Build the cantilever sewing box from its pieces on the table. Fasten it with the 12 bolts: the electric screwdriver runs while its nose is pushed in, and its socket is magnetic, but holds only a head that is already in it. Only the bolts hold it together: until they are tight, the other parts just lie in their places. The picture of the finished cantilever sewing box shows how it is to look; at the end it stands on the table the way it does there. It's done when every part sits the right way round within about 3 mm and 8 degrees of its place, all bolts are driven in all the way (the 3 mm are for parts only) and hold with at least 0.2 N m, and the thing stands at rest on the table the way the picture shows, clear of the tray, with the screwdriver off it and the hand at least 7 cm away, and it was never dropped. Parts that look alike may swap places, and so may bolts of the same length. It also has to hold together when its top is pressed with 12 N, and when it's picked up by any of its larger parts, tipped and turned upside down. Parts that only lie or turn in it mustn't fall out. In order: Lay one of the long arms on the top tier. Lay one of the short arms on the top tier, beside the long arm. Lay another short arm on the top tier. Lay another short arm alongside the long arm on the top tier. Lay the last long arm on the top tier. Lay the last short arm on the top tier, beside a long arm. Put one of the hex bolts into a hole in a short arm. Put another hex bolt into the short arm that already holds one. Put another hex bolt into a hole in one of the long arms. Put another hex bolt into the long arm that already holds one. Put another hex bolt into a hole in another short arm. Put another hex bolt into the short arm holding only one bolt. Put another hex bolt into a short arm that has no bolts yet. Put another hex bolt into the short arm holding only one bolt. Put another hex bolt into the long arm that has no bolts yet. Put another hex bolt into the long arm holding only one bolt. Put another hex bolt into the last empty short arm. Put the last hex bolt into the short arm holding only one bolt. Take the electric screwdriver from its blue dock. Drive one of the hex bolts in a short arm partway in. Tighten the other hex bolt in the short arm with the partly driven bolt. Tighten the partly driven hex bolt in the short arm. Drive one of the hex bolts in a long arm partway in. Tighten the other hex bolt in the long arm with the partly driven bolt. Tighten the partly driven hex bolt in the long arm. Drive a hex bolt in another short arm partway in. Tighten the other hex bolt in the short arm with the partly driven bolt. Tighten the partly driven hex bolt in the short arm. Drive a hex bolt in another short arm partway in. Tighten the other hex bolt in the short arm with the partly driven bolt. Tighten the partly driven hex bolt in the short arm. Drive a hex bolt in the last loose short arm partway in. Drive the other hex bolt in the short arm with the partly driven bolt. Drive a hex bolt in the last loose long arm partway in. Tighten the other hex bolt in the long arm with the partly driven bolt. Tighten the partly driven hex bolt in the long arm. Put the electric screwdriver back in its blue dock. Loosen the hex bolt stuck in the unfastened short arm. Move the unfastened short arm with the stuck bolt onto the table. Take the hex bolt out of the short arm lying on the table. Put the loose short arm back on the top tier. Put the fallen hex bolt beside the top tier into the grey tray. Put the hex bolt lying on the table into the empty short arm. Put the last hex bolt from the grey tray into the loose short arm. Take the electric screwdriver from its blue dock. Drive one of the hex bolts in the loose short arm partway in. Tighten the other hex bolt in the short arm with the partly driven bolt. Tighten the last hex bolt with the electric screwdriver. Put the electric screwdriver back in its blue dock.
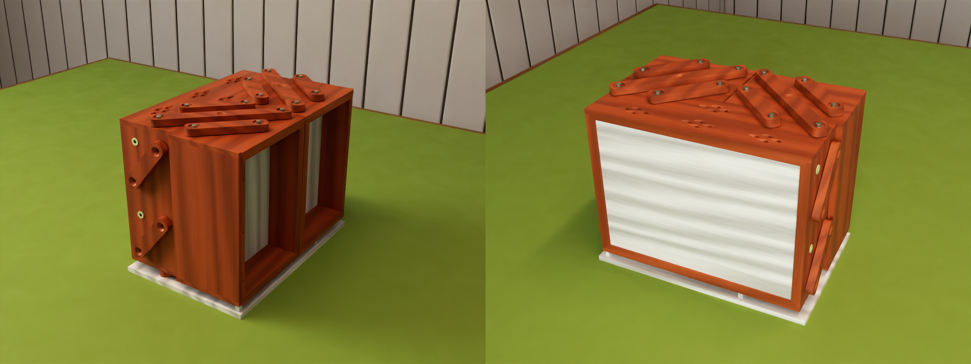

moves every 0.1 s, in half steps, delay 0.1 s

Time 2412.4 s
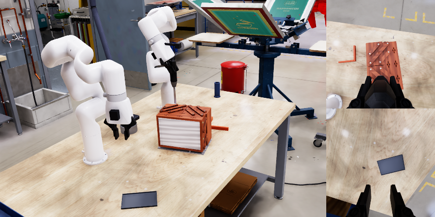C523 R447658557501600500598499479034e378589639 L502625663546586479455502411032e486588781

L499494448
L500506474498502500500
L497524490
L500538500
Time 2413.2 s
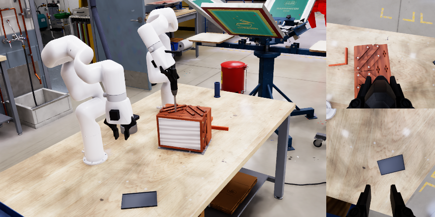C523 R447658557501600500598499479034e378589639 L502632651546586478455502411032e487587771

hold
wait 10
L500500500
L500502500
L500504502
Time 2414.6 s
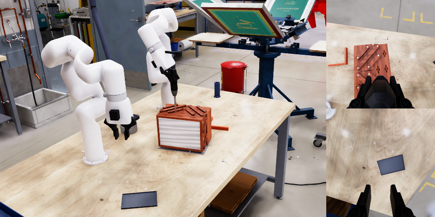C523 R447658557501600500598499479034e378589639 L502632651546586478454502411032e487587771

L498504500
L498504500
hold
hold
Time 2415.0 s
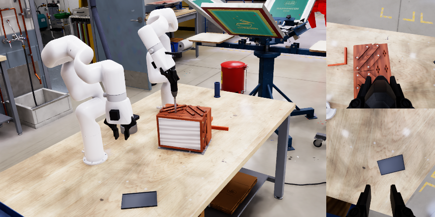C523 R447658557501600500598499479034e378589639 L502633651546586478454502411032e487587771

L500500500
hold
L500502500
hold
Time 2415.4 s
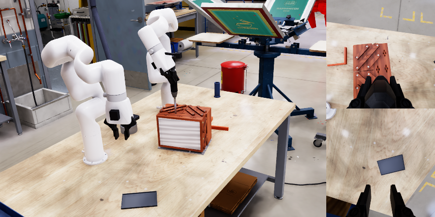C523 R447658557501600500598499479034e378589639 L502634651546586478454502411032e487587771

L500502502
hold
hold
hold
L500502500
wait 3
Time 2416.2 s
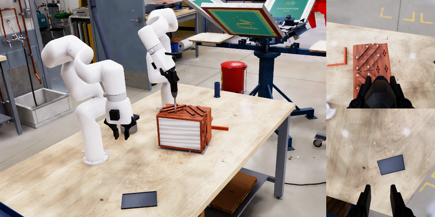C523 R447658557501600500598499479034e378589639 L502634651546586478454501411032e487587771

L500496500
L500488498
L500476498
L500466498
L499464506
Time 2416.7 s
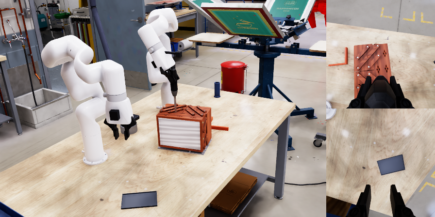C523 R447658557501600500598499479034e378589639 L502631651546586478454502411032e487587771

L502468516
L504472540
L506480566
L508486584
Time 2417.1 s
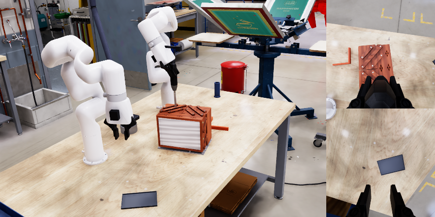C523 R447658557501600500598499479034e378589639 L503626657546586478454502411032e487587774

L509490592500498500500
L508494582
L504498560
L503500534
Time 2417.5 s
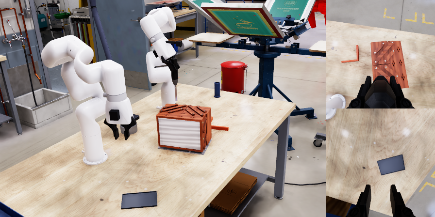C523 R447658557501600500598499479034e378589639 L504624674546586478455501411032e484592791

R500500500 L499496514
hold
hold
L500498498
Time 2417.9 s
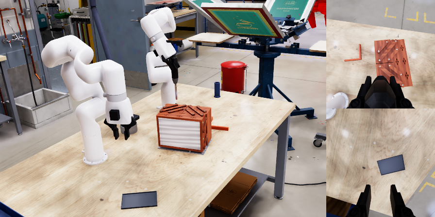C523 R447658557501600500598499479034e378589639 L504624677546586478455502411032e484593795

hold
hold
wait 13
L496504502
L494508503
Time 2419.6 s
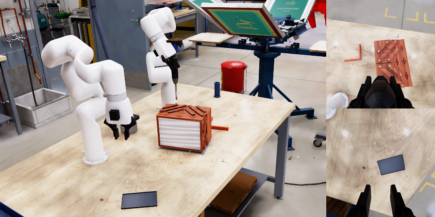C523 R447658557501600500598499479034e378589639 L504624676546586478455502411032e484593794

L492514501
L492512501
L494512501
L498508500
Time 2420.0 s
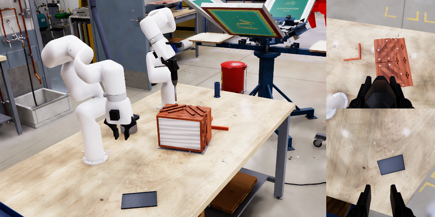C523 R447658557501600500598499479034e378589639 L503627677546586479455502411032e484593795

L500508500
L500504500
L500500500
L500502500
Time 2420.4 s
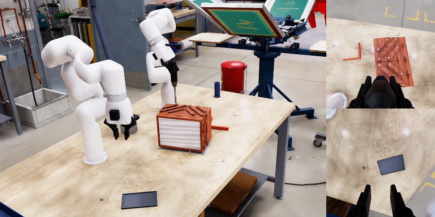C523 R447658557501600500598499479034e378589639 L503629677546586478455502411032e484593795

hold
L500500500
L498500500
hold
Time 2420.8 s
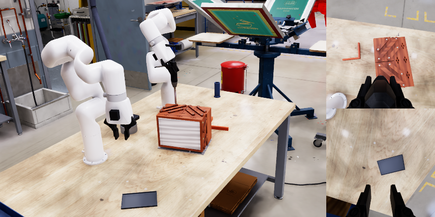C523 R447658557501600500598499479034e378589639 L503629677546586478455502411032e484594795

L498500500
L500500500
L500502500
hold
L500502502
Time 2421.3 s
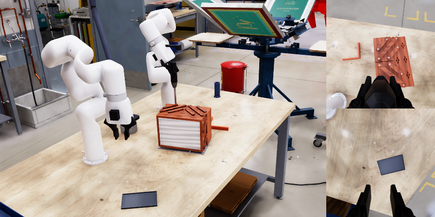C523 R447658557501600500598499479034e378589639 L503630677546586478455502411032e484594796

hold
hold
hold
L500500500
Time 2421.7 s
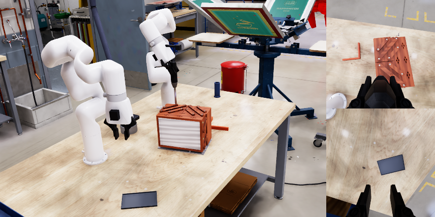C523 R447658557501600500598499479034e378589639 L503630677547586478455502411032e484594796

hold
hold
hold
hold
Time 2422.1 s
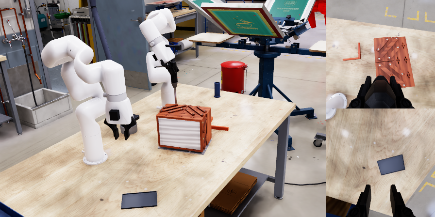C523 R447658557501600500598499479034e378589639 L503630677547586478455502411032e484594796

hold
Le512498499
hold
L500498498
L502494500
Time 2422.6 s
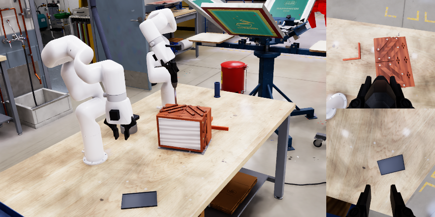C523 R447658557501600500598499479034e378589639 L503630677547586478455502411032e485593796

L502492500500496502500
L502492500500486500500
L500494500500476500500
L500498500500470500500
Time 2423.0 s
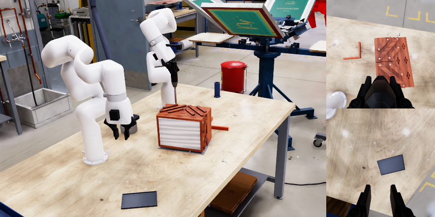C523 R447658557501600500598499479034e378589639 L503629677547586481459502409032e485593794

L500496500500466500500
L498498500500466500500
L500498500500470498500
L502500500500482500500
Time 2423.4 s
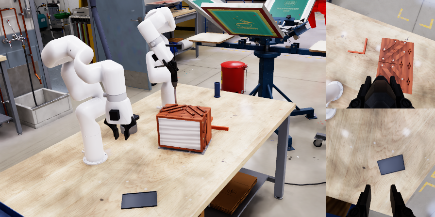C523 R447658557501600500598499479034e378589639 L503629677550586491480502402032e483591787

L500502500
hold
hold
L500500500
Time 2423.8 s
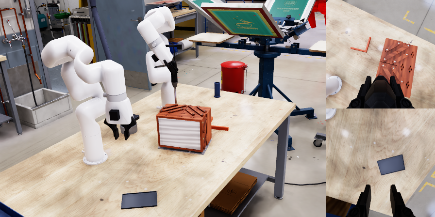C523 R447658557501600500598499479034e378589639 L504630677550586495488502401032e483590785

hold
L500500500
L498500500
hold
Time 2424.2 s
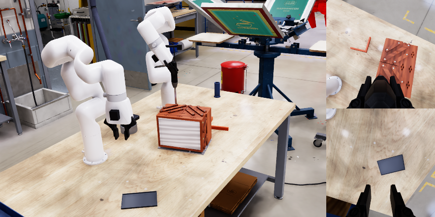C523 R447658557501600500598499479034e378589639 L504630677550586495488502401032e483590785

hold
hold
hold
hold
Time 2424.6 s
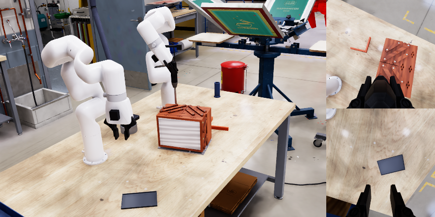C523 R447658557501600500598499479034e378589639 L503630677551586495488502401032e483590785

hold
hold
hold
hold
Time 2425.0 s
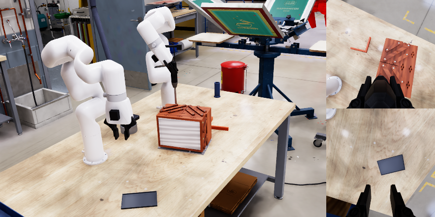C523 R447658557501600500598499479034e378589639 L503630677551586495488502401032e483590785

hold
hold
L500500500
hold
hold
L502498502
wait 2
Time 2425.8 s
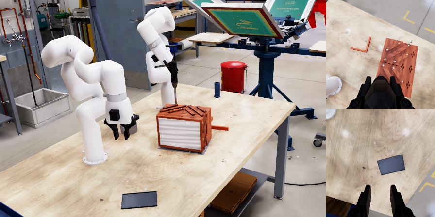C523 R447658557501600500598499479034e378589639 L504630677550586495488502401032e483590785

hold
hold
hold
hold
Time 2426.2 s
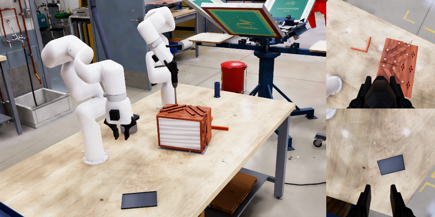C523 R447658557501600500598499479034e378589639 L504630677550586495488502401032e483590785

L498500500
hold
hold
hold
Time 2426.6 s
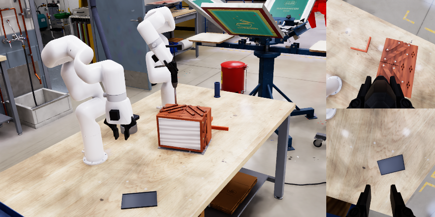C523 R447658557501600500598499479034e378589639 L504630677550586495488502401032e483590785

hold
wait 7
L500496500
L498488500
L498478500500502500500
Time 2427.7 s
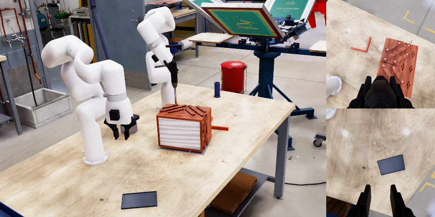C523 R447658557501600500598499479034e378589639 L503630677550586496488502401032e483590785

L498470500500508498500
L502474500500514498500
L502480500498524500500
L504488498498532500500
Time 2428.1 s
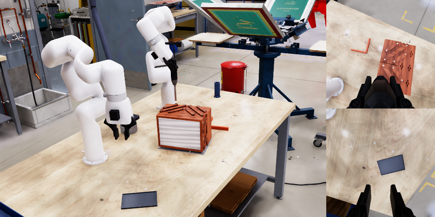C523 R447658557501600500598499479034e378589639 L503626677551586493483502402032e483590786

L504492498500534500500
L502494498500530500500
L502496498500524500500
L500498498498516500500
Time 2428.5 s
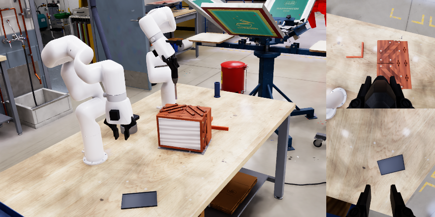C523 R447658557501600500598499479034e378589639 L504624677548586482462502408032e485592792

L500498500500508500500
hold
hold
L500498500
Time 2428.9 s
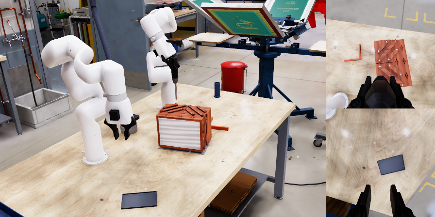C523 R447658557501600500598499479034e378589639 L504624677546586478455501411032e486593794

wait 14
L498500500
L496504502
L494508505
L495512507
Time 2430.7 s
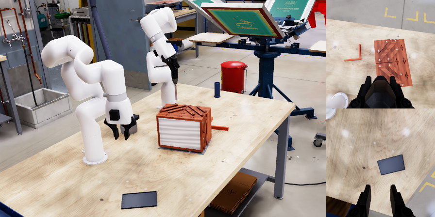C523 R447658557501600500598499479034e378589639 L504625677546586478455502411032e486593795

L495514507
L496514504
L498508500
L500506500
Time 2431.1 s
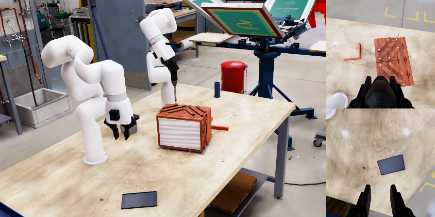C523 R447658557501600500598499479034e378589639 L503628678546586478455502411032e485594796

L500504500
hold
L500502500
hold
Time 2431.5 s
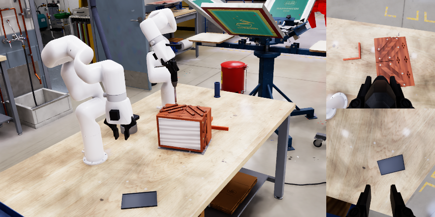C523 R447658557501600500598499479034e378589639 L503629678546586478455501411032e485594796

L500502500
hold
L500500500
L500500500
L500502500
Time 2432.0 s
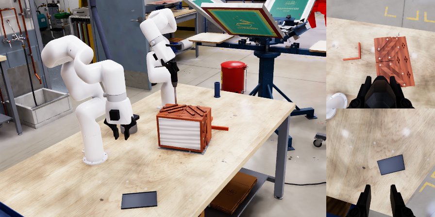C523 R447658557501600500598499479034e378589639 L503630678546586478455501411032e485594796

hold
L498500500
L498500500
L498502500
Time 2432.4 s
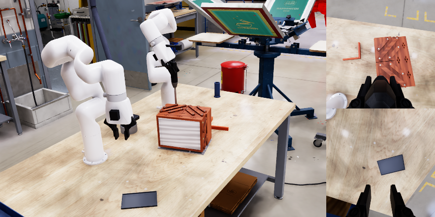C523 R447658557501600500598499479034e378589639 L503630678546586478455502411032e486594796

L500502500
hold
hold
hold
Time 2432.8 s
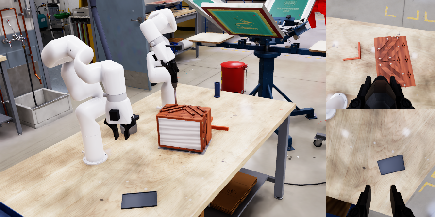C523 R447658557501600500598499479034e378589639 L503630678546586478455502411032e485594796

hold
hold
hold
hold
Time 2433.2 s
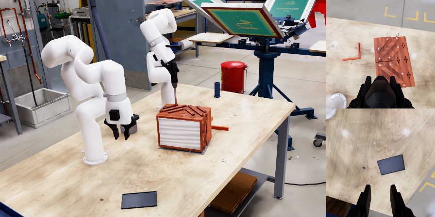C523 R447658557501600500598499479034e378589639 L503631678546586478455501411032e485594797

Le510498499
hold
hold
hold
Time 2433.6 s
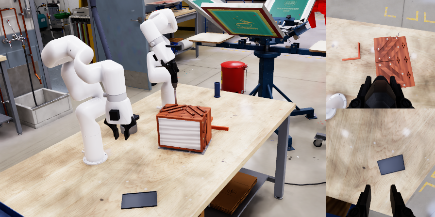C523 R447658557501600500598499479034e378589639 L503631678546586477455501411032e487594797

hold
L502500498
hold
hold
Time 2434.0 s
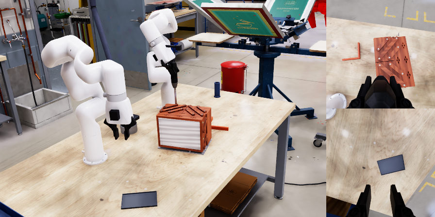C523 R447658557501600500598499479034e378589639 L503631677546586478455501411032e487594797

hold
hold
L502500498
hold
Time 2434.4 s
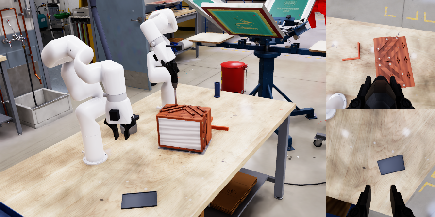C523 R447658557501600500598499479034e378589639 L503631677546586478455501411032e487594796

hold
L500498500
hold
hold
L500500502
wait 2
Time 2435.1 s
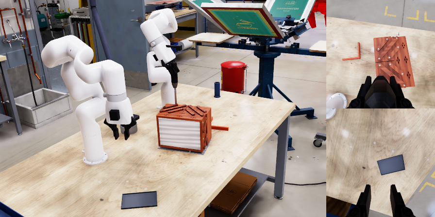C523 R447658557501600500598499479034e378589639 L503631677546586478455501411032e487593796

hold
hold
hold
hold
hold
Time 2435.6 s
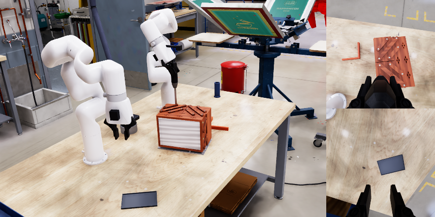C523 R447658557501600500598499479034e378589639 L503631677546586478455501411032e487594796

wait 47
L500500498
hold
L500504500
L500506502
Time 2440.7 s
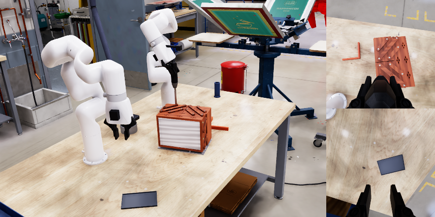C523 R447658557501600500598499479034e378589639 L503631677546586478455502411032e487593796

L500510502
L502512502
L502512502
L502512502
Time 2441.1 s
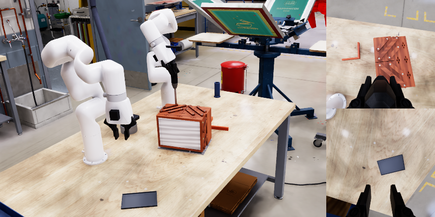C523 R447658557501600500598499479034e378589639 L503631677546586478455501411032e487594796

hold
hold
hold
hold
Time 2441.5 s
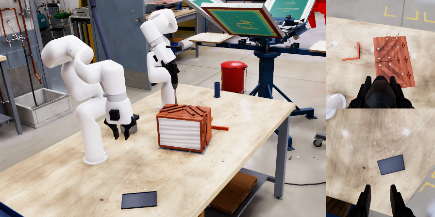C523 R447658557501600500598499479034e378589639 L503631677546586477455501411032e487594797

hold
hold
hold
L502510502
